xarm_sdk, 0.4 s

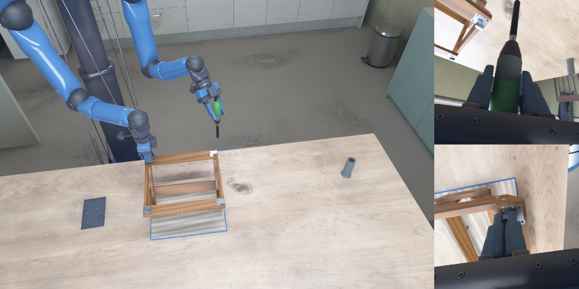R 485 44 978, 0 0 -100, -93 36 0, 7. L 507 361 1101, 64 11 -76, -19 98 -1, 38. Base. Camera 1428 -93 2051, -60 29 -74, 46 89 -3
right.set_servo_cartesian([484.7, 43.6, 978.4, 179.9, -0.3, -110.9])
right.set_gripper_position(63)
left.set_servo_cartesian([506.7, 361.2, 1101.4, -179.4, 40.3, -168.8])
left.set_gripper_position(344)
base.move(0.0, 0.0, 0.0)

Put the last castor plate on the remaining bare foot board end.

right.set_servo_cartesian([484.8, 42.3, 977.1, 179.9, -0.3, -110.9])
right.set_gripper_position(1)
left.set_servo_cartesian([506.2, 361.1, 1102.3, -179.4, 40.3, -168.8])
left.set_gripper_position(258)
base.move(-0.1, -0.1, 0.0)
